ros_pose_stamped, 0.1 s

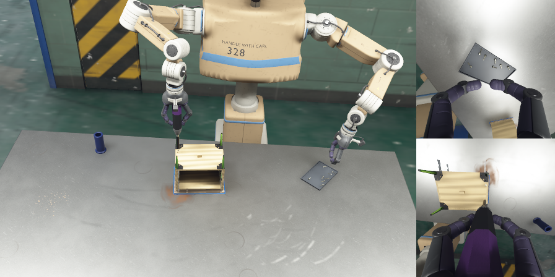R 383 -281 299, 0 1 -100, 7 -100 -1, 26, tips 0 -26 146, 0 17 146. L 320 357 83, 8 -25 -96, 99 -6 10, 13, tips 0 15 130, 0 -15 131. Base. Camera 1726 -138 1416, -75 -1 -66, -4 100 3
right_pose: {position: {x: 0.3829, y: -0.2811, z: 0.2992}, orientation: {x: -0.999, y: -0.035, z: 0.000, w: 0.007}}
right_gripper: {position: 0.0263}
right_thumb: {thumb_x: 0.0000, thumb_y: -0.0255, thumb_z: 0.1457}
right_index: {index_x: 0.0000, index_y: 0.0173, index_z: 0.1459}
left_pose: {position: {x: 0.3203, y: 0.3573, z: 0.0829}, orientation: {x: 0.725, y: 0.676, z: -0.056, w: 0.122}}
left_gripper: {position: 0.0129}
left_thumb: {thumb_x: 0.0000, thumb_y: 0.0150, thumb_z: 0.1300}
left_index: {index_x: 0.0000, index_y: -0.0145, index_z: 0.1305}
base: {forward: 0.0000, left: 0.0000, turn_left: 0.000}

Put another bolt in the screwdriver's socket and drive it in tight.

right_pose: {position: {x: 0.3829, y: -0.2811, z: 0.3004}, orientation: {x: -0.999, y: -0.035, z: 0.001, w: 0.007}}
right_gripper: {position: 0.0116}
right_thumb: {thumb_x: 0.0000, thumb_y: 0.0021, thumb_z: 0.1339}
right_index: {index_x: 0.0000, index_y: -0.0201, index_z: 0.1239}
left_pose: {position: {x: 0.3215, y: 0.3640, z: 0.0639}, orientation: {x: 0.795, y: 0.606, z: 0.029, w: 0.002}}
left_gripper: {position: 0.0126}
left_thumb: {thumb_x: 0.0000, thumb_y: 0.0148, thumb_z: 0.1301}
left_index: {index_x: 0.0000, index_y: -0.0138, index_z: 0.1304}
base: {forward: 0.0000, left: 0.0001, turn_left: 0.000}
